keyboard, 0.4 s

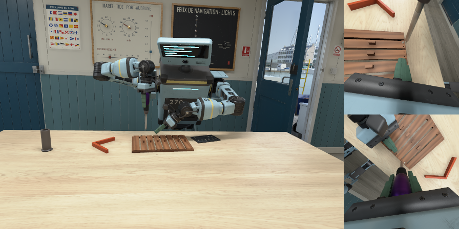R -136 237 1203, -1 100 1, -39 0 -92, 34. L -72 387 1195, -74 67 6, 8 0 100, 0. Base. Camera 1194, 1 23 97, 100 -4 0

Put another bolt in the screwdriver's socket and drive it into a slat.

R> a5 f11 e1 x34 L> a1 f16 s1 l1
